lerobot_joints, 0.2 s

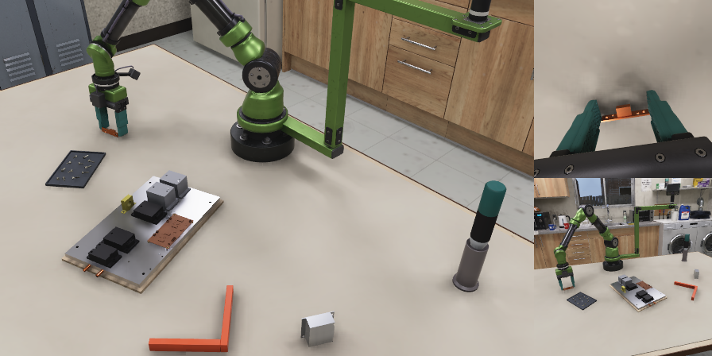R joints 50 34 -3 107 -3 45 -88, 263 -324 18, 6 2 -100, -28 96 1, 60. Camera 781 890 757, -54 -60 -59, -74 67 0
{"j1.pos": 50.2, "j2.pos": 34.0, "j3.pos": -3.2, "j4.pos": 106.7, "j5.pos": -2.9, "j6.pos": 45.0, "j7.pos": -87.6, "grip.pos": 64}

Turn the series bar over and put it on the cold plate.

{"j1.pos": 45.8, "j2.pos": 31.5, "j3.pos": -5.7, "j4.pos": 106.6, "j5.pos": -7.4, "j6.pos": 48.5, "j7.pos": -84.5, "grip.pos": 54}
